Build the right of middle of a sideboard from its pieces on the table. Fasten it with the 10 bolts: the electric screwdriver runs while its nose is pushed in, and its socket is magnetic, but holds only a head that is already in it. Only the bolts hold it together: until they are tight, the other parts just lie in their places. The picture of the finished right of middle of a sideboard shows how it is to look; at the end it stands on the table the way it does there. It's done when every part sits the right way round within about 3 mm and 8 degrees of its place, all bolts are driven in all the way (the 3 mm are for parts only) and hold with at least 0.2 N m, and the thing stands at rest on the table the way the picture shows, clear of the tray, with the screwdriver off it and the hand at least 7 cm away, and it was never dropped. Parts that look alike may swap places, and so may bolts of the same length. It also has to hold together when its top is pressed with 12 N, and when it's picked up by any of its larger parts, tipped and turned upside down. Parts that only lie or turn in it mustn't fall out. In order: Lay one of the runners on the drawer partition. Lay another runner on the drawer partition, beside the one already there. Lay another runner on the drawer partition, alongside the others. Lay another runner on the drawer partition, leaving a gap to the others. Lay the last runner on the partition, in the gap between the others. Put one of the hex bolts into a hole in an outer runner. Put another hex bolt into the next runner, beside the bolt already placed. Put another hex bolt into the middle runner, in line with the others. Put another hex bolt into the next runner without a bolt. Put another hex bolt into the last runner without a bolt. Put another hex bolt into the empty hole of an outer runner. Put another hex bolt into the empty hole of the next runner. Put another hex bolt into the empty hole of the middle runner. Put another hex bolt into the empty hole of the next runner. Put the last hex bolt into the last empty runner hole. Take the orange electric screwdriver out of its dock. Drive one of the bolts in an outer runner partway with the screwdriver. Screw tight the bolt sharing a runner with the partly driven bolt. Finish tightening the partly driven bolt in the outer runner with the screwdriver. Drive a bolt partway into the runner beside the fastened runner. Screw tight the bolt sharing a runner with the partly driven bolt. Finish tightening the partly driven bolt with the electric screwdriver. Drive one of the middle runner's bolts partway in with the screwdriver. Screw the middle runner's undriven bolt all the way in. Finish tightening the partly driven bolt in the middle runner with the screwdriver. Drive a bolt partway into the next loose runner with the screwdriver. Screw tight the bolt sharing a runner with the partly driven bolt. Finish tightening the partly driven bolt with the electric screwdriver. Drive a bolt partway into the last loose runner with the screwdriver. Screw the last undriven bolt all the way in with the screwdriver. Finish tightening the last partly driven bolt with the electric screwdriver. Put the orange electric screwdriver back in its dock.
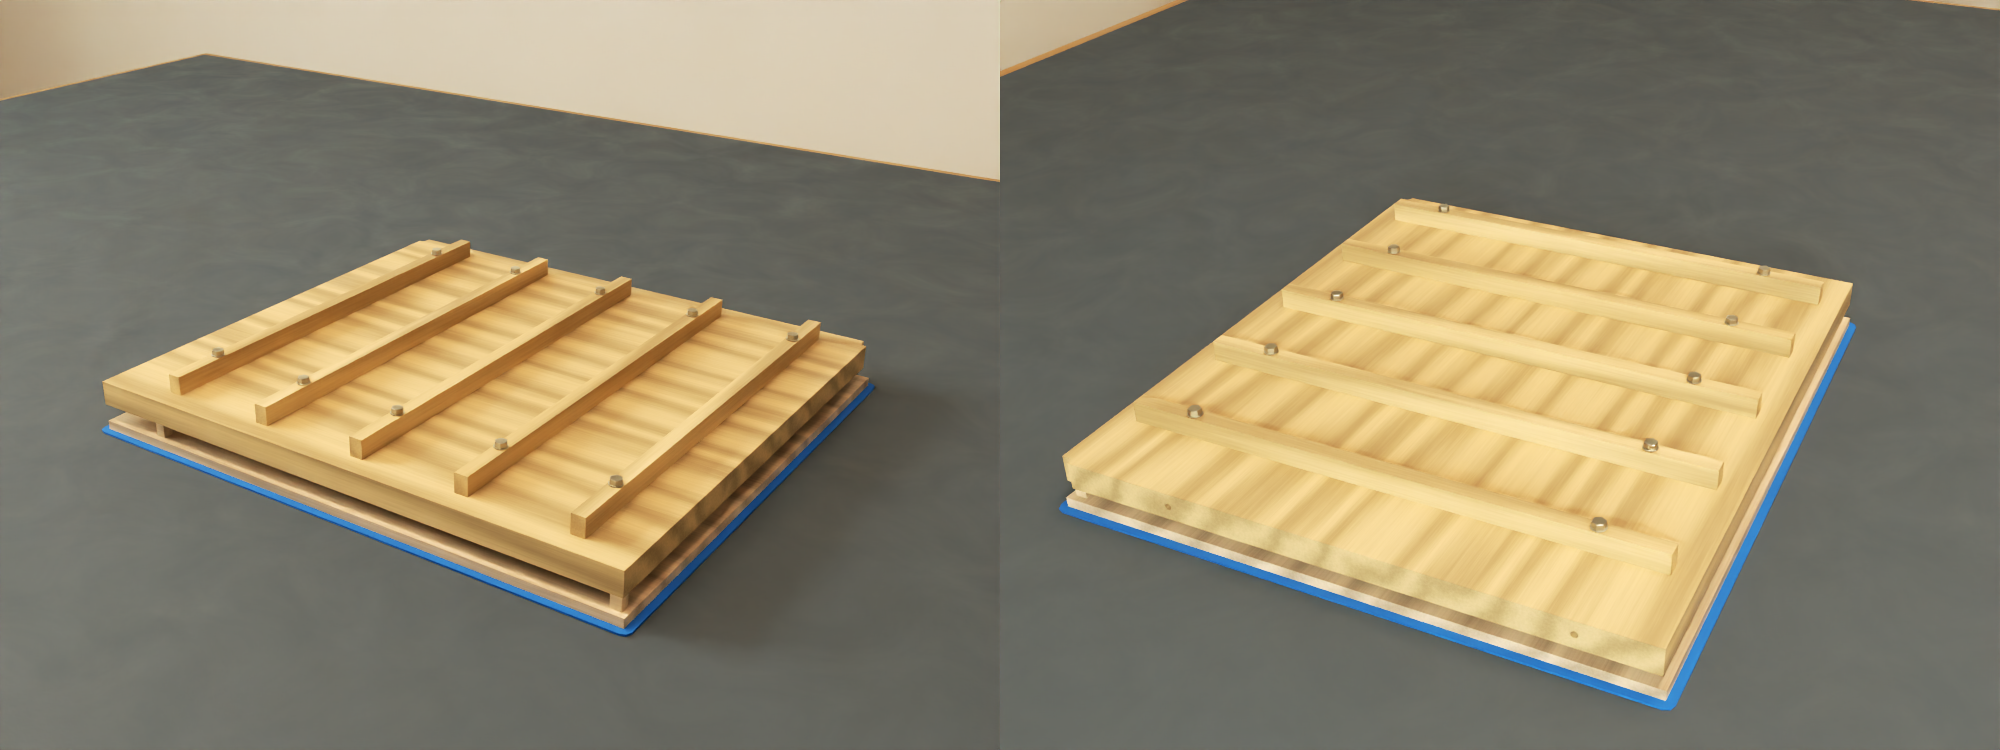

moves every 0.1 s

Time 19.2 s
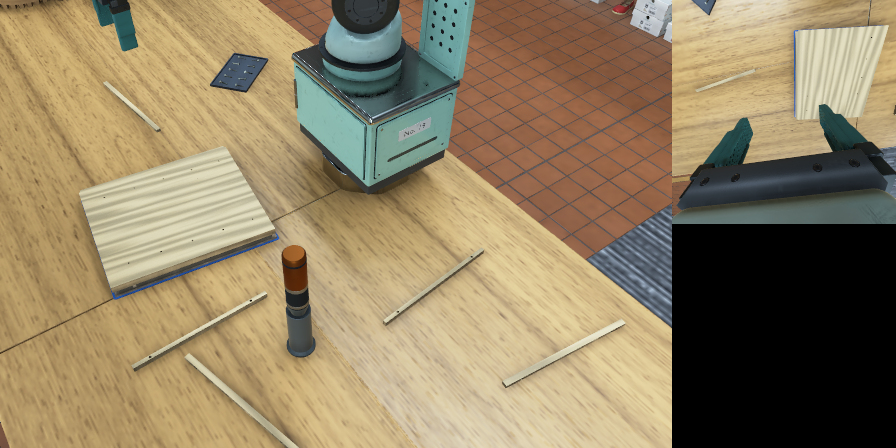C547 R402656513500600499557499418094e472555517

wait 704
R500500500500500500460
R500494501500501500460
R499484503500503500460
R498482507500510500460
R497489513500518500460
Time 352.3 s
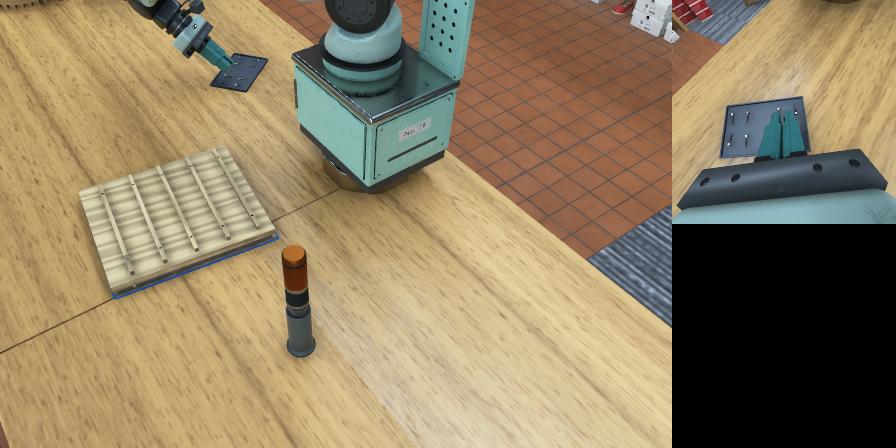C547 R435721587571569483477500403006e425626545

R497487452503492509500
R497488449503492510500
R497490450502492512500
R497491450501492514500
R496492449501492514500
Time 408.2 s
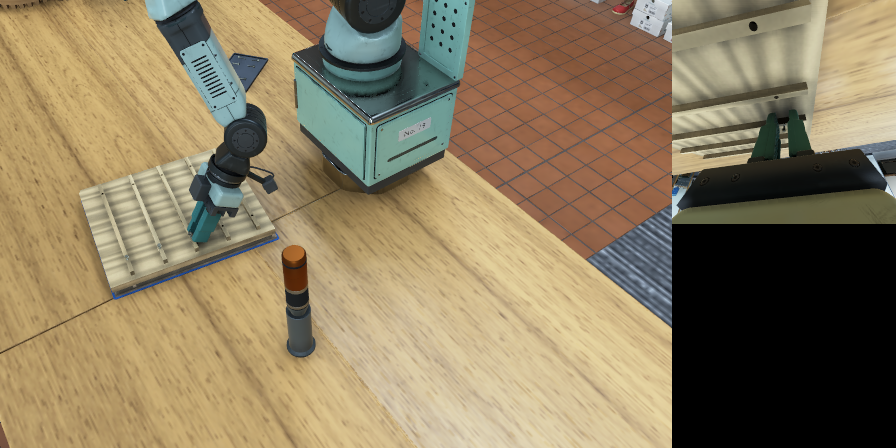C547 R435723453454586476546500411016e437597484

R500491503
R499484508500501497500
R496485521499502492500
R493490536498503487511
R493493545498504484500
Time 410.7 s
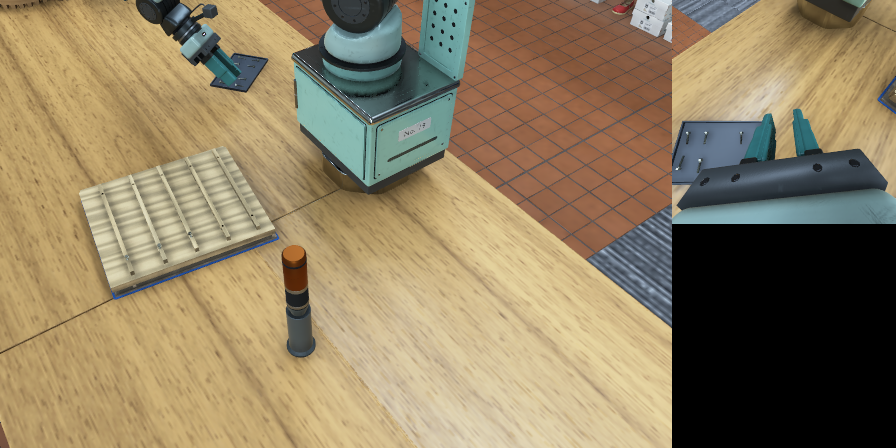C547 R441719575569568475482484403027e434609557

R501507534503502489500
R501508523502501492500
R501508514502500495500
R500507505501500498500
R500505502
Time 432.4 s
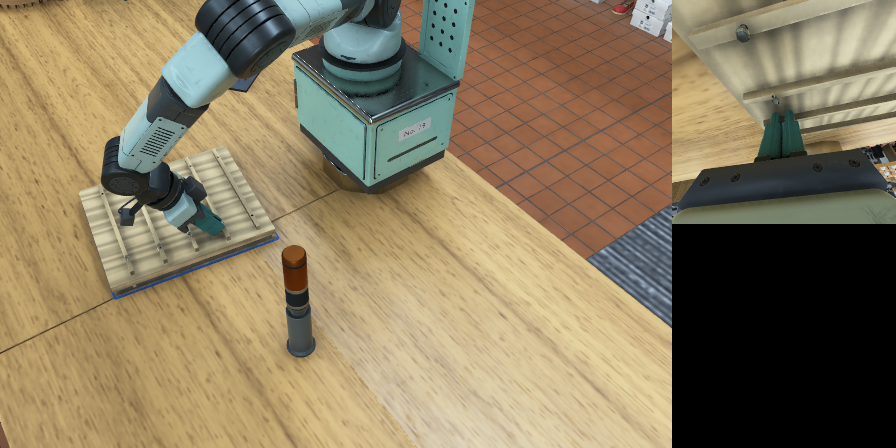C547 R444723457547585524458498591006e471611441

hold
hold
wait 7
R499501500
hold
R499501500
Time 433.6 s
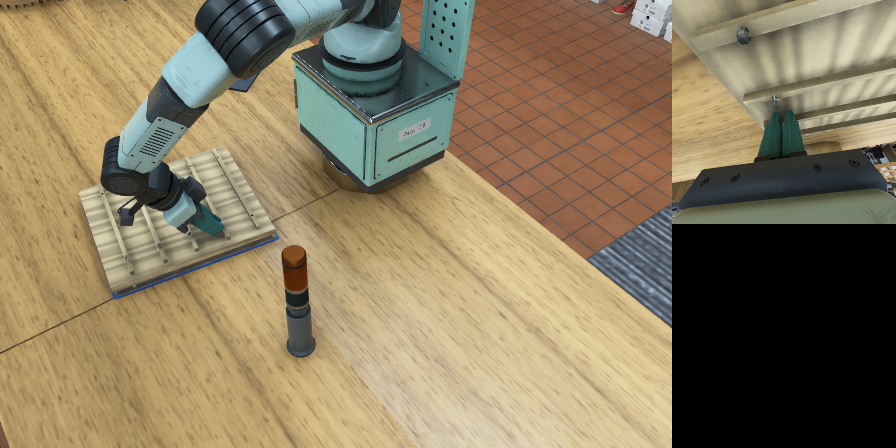C547 R444723457546585524458498591006e471611441

hold
hold
hold
hold
hold
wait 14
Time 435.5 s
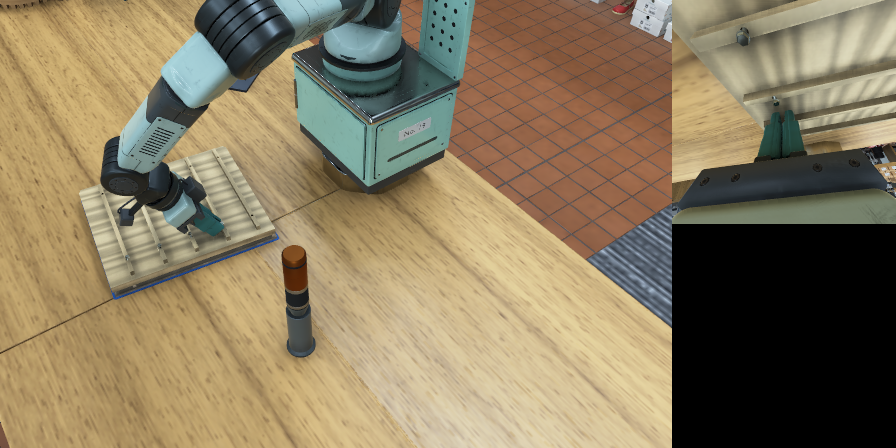C547 R444723457547585524458498591006e471611441

hold
hold
hold
hold
R499501500500500500514
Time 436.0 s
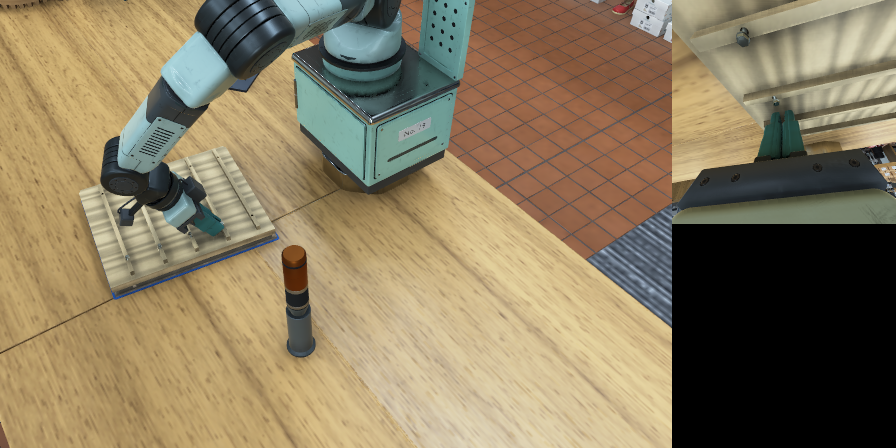C547 R444723457547585524458498591006e471611441

R499501500500500500510
hold
hold
hold
hold
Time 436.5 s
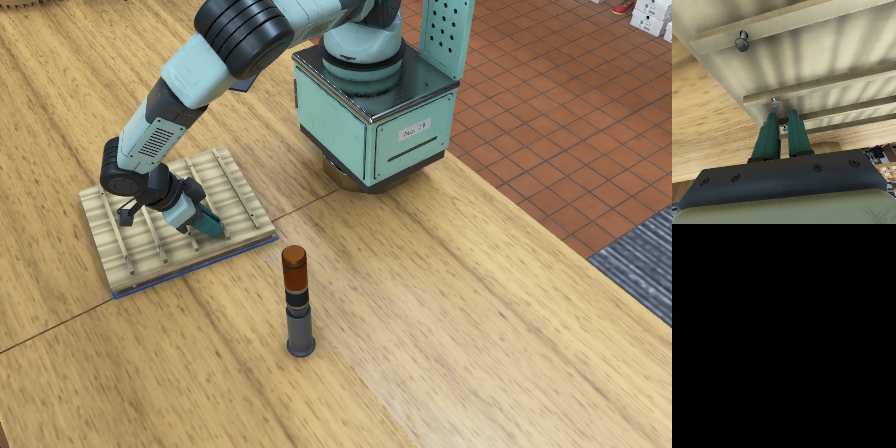C547 R444723457547585524458498591016e471612441

hold
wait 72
R500497501
R500489503499498500500
R499481509496496499500
R497481522491491496500
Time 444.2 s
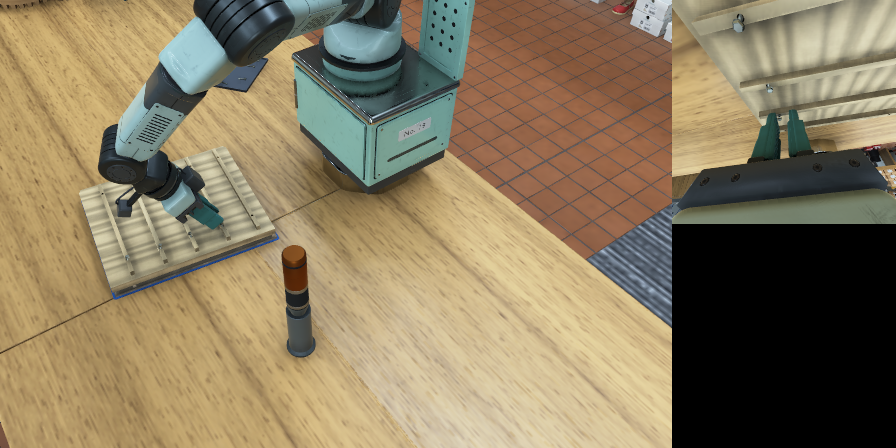C547 R443718460546586522454502589016e471607442

R496484536487485493511
R496486542484482492500
R496487544482481492500
R496489546481481493500
R496490548481481493500
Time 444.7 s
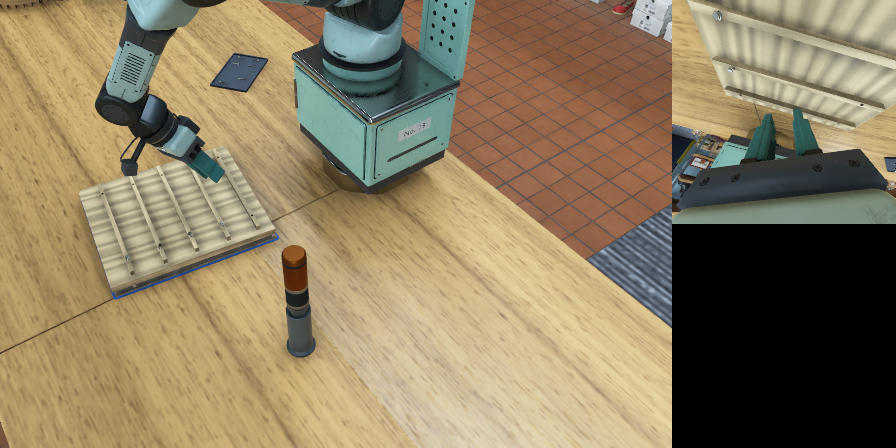C547 R441711484552585511430535563027e457595459

R496492548481480494500
R495493547481481495500
R495495548480481495500
R495496547480481495500
R495496545480481496500
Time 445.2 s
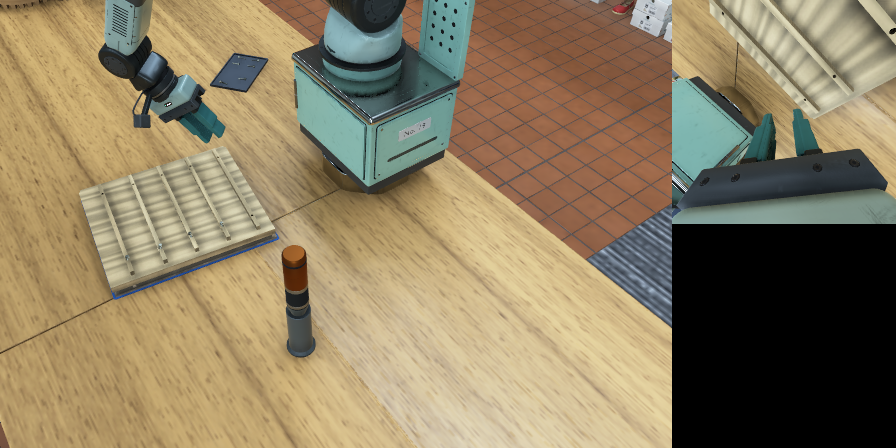C547 R439708509558581499420557518027e442591483

R495496546479481497500
R495499545479482498500
R495501546479482498500
R495502546479482498500
R495503546479483499500
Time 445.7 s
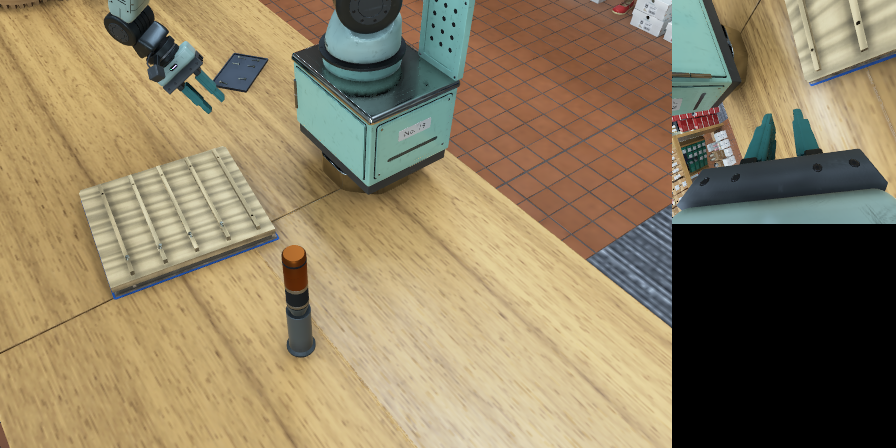C547 R436707534563577488424557467027e432593510

R495506546479484500500
R495508546478483500500
R495508547477483501500
R495508547477484501500
R495510547477484502500
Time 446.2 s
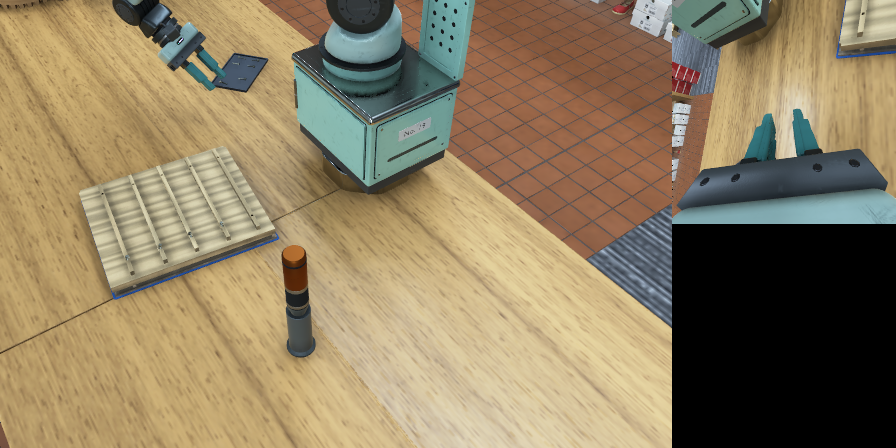C547 R434711559567570476440533427027e429603537

R495512545477484502500
R495514544477485503500
R496514542479487503500
R497513538481488503500
R497512532484490503500
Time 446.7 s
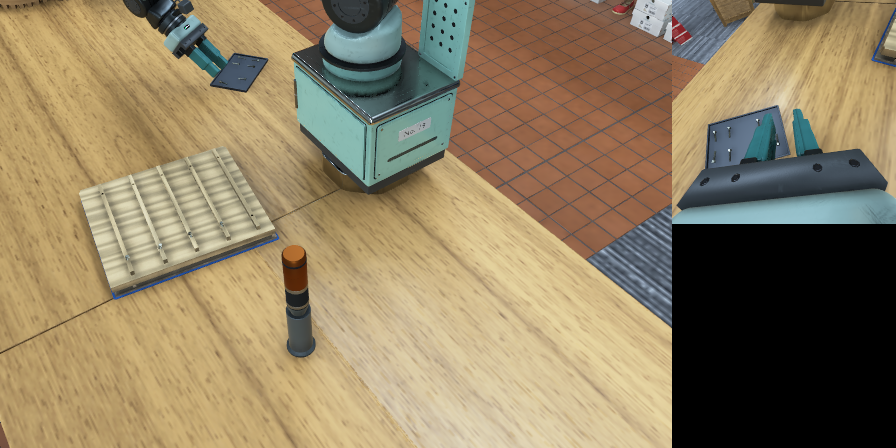C547 R432718582571563467461496408027e432622560

R498513520490494502500
R499513510495497501500
R500510504
R500506502
hold
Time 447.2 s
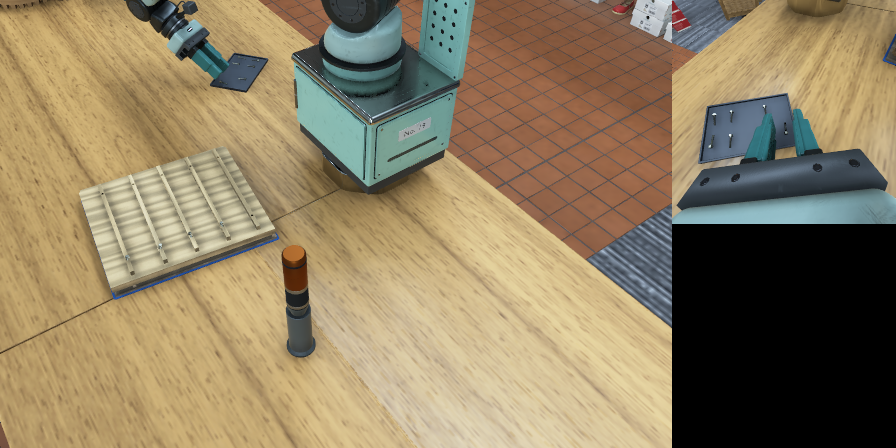C547 R431723586571561466465489407027e434632566

hold
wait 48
R500501500500500500483
R500502500
R500503500
R500504500
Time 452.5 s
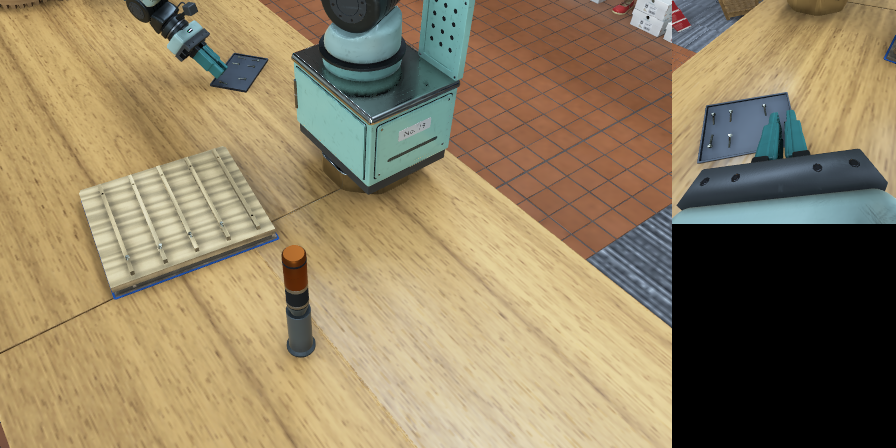C547 R431724586571561466465489407010e433632566

R500505500
R500505500
R499505499
R499505499
R500504500
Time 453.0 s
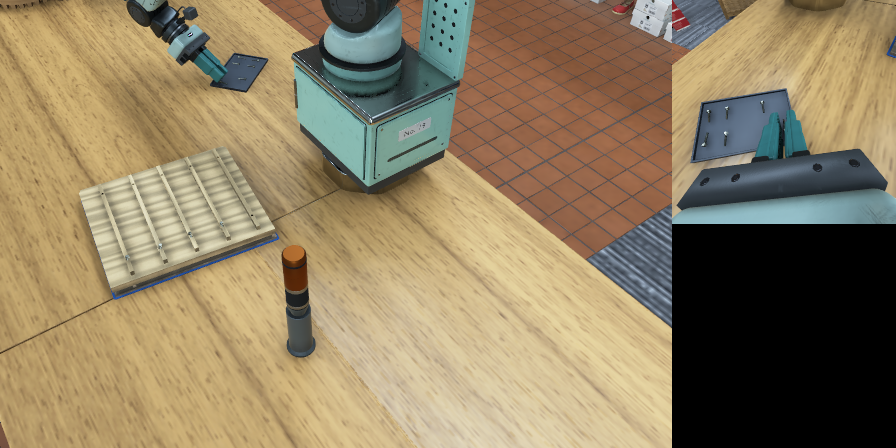C547 R431726586571561466465489407010e433635566

R500504500500501500500
R500505500
hold
hold
R500500501500500500490
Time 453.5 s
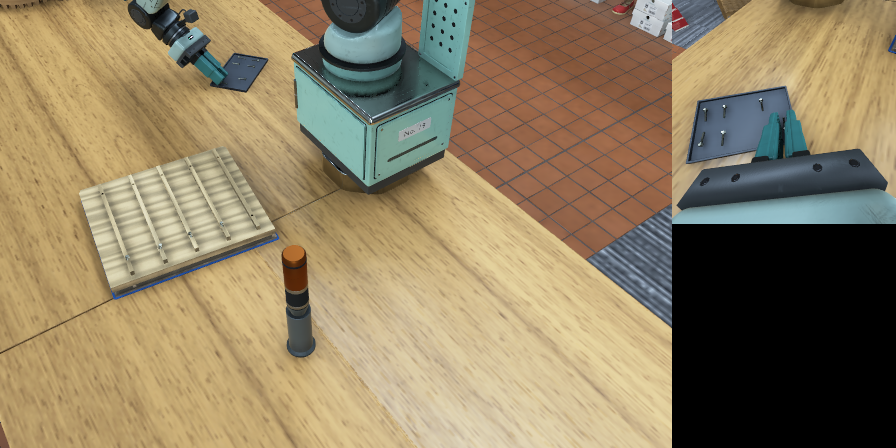C547 R431728586571561465464489407010e434637567

hold
hold
hold
R501501500
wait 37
R500499499
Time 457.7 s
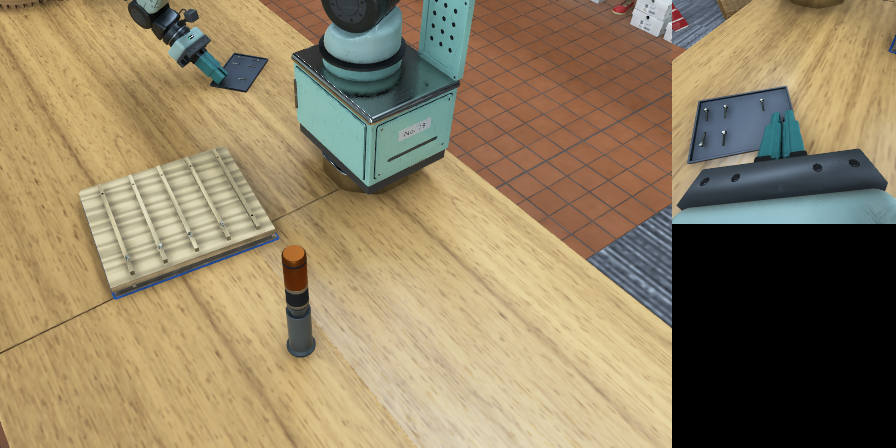C547 R431728586571561465464489407006e434637567

R501491496502501500500
R501482492504502499500
R503481482510506498500
R507485471516510497500
R508486464520512497500
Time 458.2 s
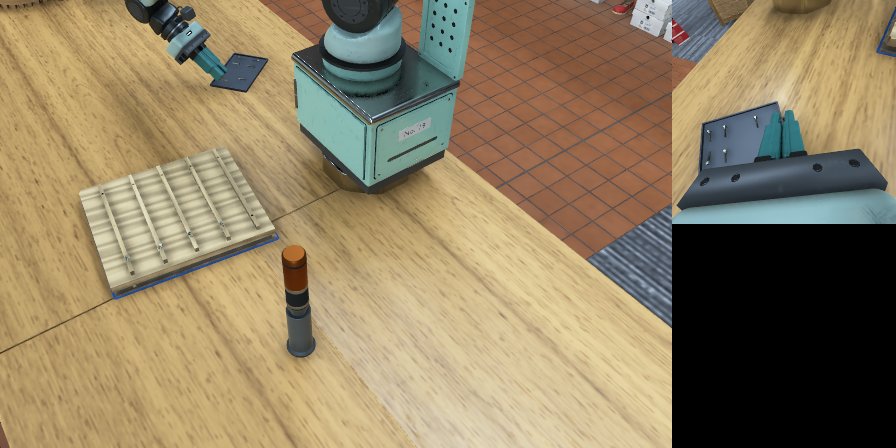C547 R433721579570564468456503410006e431623560

R508485462522513497500
R507486460522514497500
R507488457522515497500
R508489458522515498500
R509490457522516498500
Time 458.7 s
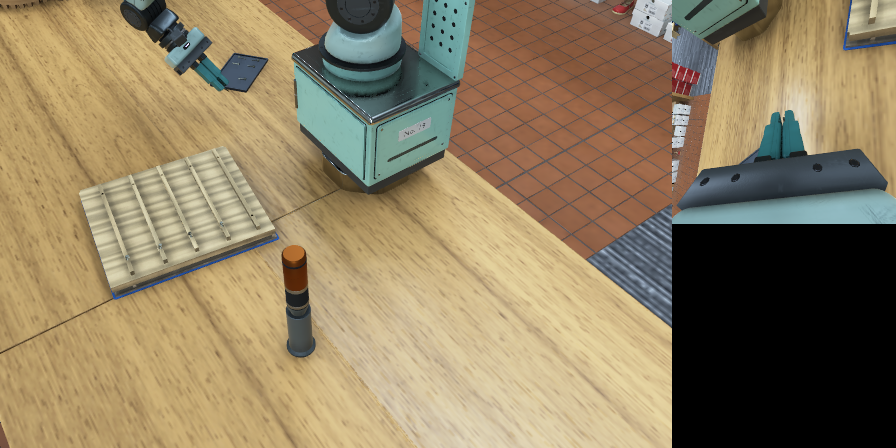C547 R437714556566572479436540434006e428604536

R509491459521516499500
R509492458521516499500
R509492458521516500500
R510493458520516500500
R510493457521517501500
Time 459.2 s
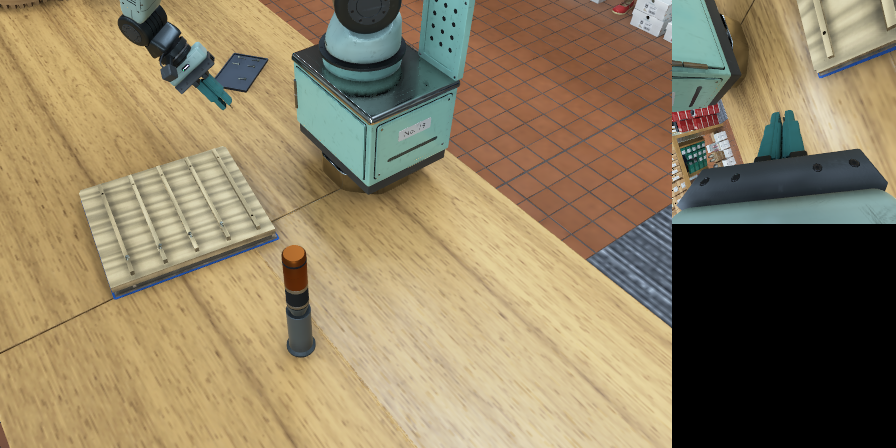C547 R442710534562577489423559476006e432593510

R509495460520517501500
R509496460520517502500
R509498459520518502500
R509500460519518503500
R509501459519518504500
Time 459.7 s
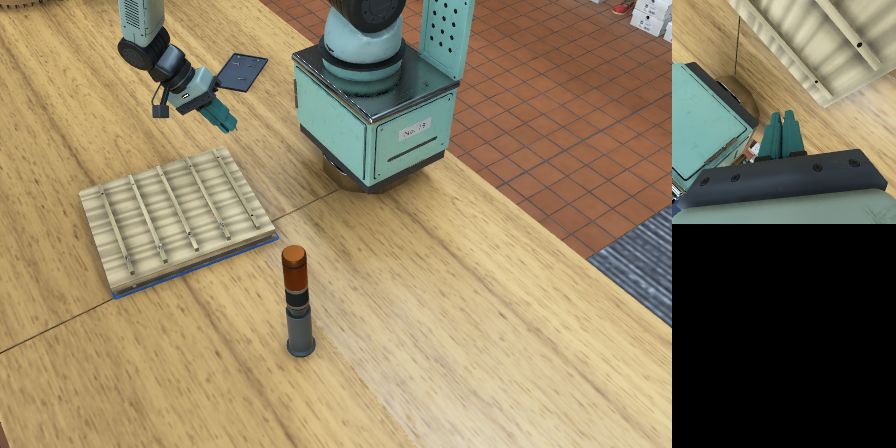C547 R447708511558582500421556525006e442589485

R508501460519517504500
R509502458519518504500
R510502460518518505500
R510501460519519505500
R509502461518519506500
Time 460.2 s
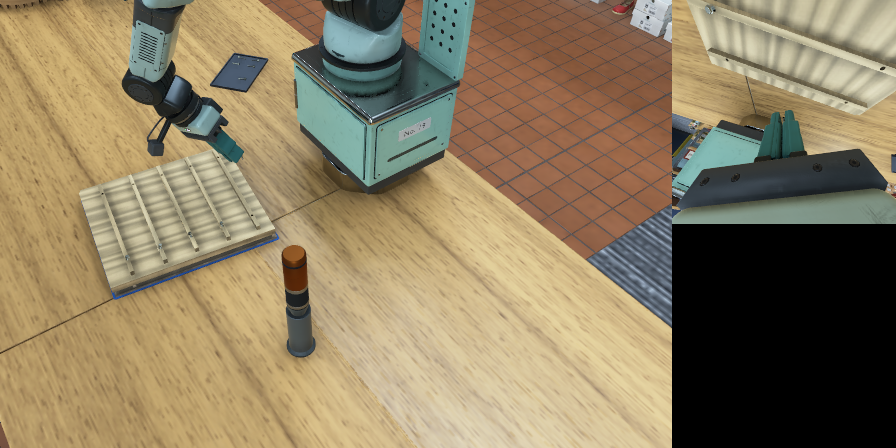C547 R452709490553584511433533566006e458590462

R508504462518518506500
R508507462517518507500
R508508462516518507500
R508507466514516506500
R506506473511513505500e526515479
